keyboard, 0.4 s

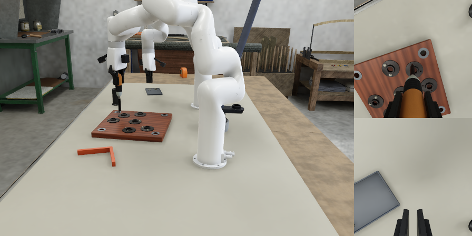R -159 454 1935, 5 97 -23, -30 -20 -93, 11. L -270 356 1500, 0 100 1, 44 -1 90, 31. Camera 565, 1 34 94, 100 -2 0

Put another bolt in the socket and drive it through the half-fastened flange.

R> d11 f13 w67 i8 q10 j11 x1 L> x11
